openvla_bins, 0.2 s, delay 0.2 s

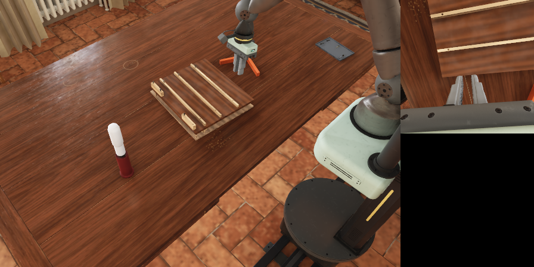R 142 -236 1263, -5 74 67, -57 -57 59, 15. Base. Camera 963, 0 -63 -77

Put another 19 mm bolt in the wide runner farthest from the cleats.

156 110 144 139 138 119 34 128 128 128
